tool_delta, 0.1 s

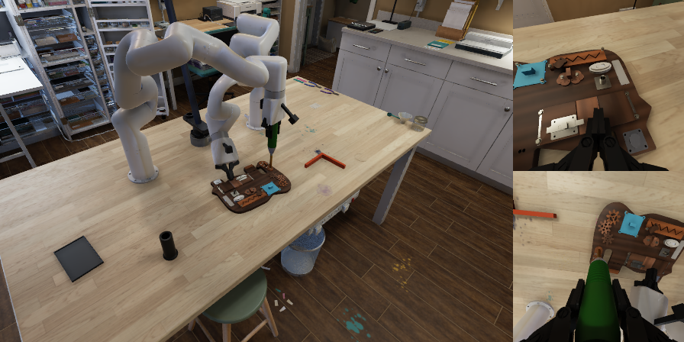R 79 613 1012, 1 100 0, -65 1 -76, 37. L -90 780 931, 29 63 -72, -92 -1 -38, 0. Camera 826, 2 63 78, 100 -2 0

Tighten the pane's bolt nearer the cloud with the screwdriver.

R505514485500500500463 L492499505500499500501
